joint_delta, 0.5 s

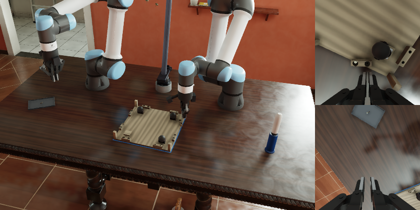R joints -23 -14 113 99 90 -83, 465 -449 276, 0 0 -100, -87 50 0, 11. L joints 19 -7 143 136 90 132, 321 189 64, -1 0 -100, -92 -40 0, 4. Camera 1724 401 1075, -80 -20 -56, -25 97 1

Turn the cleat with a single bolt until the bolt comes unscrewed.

L500507506514499500503
